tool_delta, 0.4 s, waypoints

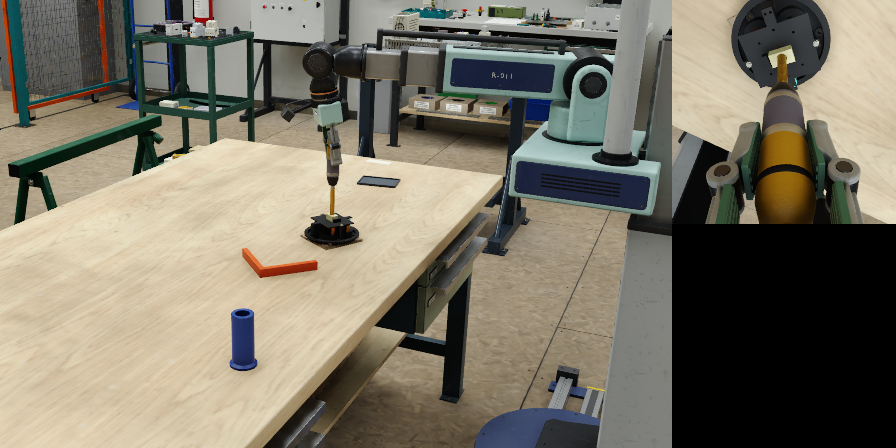R 5 522 1927, 15 99 6, -27 -2 96, 30. Base. Camera 1488, 1 34 94, 100 -2 0

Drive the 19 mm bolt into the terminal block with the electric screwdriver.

R499491499493501501470
